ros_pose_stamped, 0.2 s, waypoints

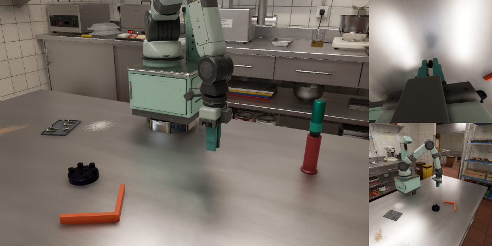R 276 282 82, -1 0 -100, 100 -5 -1, 15. Camera 1084 568 480, -84 -40 -36, -42 91 0
pose: {position: {x: 0.2756, y: 0.2817, z: 0.0818}, orientation: {x: -0.723, y: -0.691, z: 0.001, w: 0.003}}
gripper: {position: 0.0154}

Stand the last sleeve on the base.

pose: {position: {x: 0.3085, y: 0.2372, z: 0.0862}, orientation: {x: -0.725, y: -0.689, z: 0.002, w: 0.001}}
gripper: {position: 0.0002}
